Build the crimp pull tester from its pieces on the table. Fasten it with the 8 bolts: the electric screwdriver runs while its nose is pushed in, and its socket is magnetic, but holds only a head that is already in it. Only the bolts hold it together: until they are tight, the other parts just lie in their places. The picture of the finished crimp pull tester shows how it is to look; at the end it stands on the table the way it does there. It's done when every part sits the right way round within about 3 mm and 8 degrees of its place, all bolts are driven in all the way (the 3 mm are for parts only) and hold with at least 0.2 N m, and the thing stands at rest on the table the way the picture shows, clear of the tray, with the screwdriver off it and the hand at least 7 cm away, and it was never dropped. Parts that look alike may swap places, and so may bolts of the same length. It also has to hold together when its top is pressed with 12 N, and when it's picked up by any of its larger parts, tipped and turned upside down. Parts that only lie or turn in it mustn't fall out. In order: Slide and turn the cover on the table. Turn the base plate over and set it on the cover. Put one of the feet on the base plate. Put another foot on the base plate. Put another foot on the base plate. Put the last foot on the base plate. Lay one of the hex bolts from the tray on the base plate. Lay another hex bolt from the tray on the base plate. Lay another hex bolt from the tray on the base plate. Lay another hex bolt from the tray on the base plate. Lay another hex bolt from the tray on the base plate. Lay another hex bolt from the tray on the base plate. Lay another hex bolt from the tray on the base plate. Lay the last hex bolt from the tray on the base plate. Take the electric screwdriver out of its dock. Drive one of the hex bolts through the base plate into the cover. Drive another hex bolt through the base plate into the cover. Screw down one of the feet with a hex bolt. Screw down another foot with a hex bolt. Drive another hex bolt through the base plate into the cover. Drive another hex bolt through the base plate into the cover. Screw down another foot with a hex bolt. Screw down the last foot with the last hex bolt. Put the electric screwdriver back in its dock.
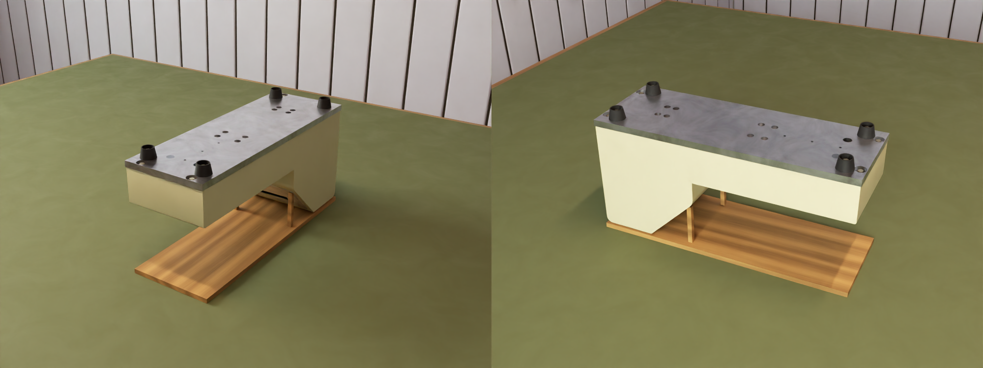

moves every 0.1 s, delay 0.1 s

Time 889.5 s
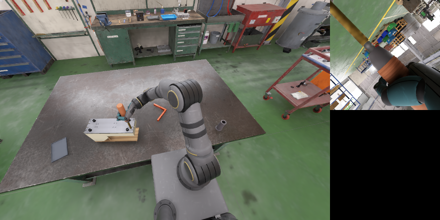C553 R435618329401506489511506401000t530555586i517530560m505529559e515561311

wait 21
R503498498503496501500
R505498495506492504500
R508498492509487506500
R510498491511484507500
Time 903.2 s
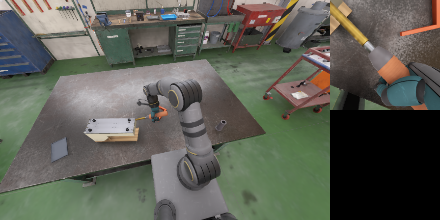C553 R487652338511548413522585549000t530555585i516530560m505529559e516564314

hold
hold
hold
Rt498504498i502508486
hold
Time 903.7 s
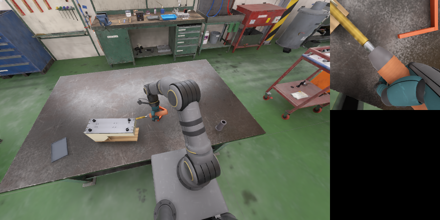C553 R487653339511548413522584549000t530555585i517530560m504529559e515565314

hold
hold
Rm499510487
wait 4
R500498500m500510488
hold
R499498499m501510488
R498498499
R498499500
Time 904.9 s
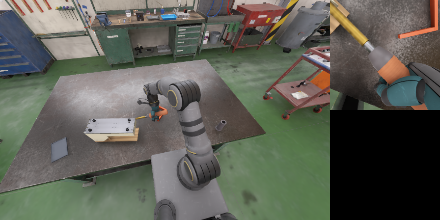C553 R486653339511548413522584549000t530555585i517530560m505529559e515564314

hold
R499500500
R500500500
R500501500
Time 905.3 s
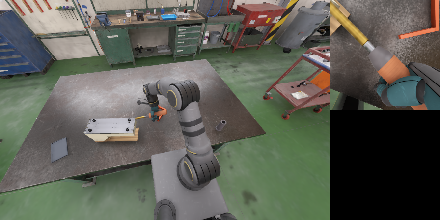C553 R486653339511548413522584549000t530555585i517530560m505529559e515565314

R500501500
R500501500
R500501500
R500500500
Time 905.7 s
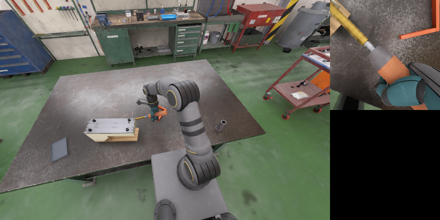C553 R486653339511548413522584549000t530555585i517530560m505529559e515565314

R500499500
hold
hold
hold
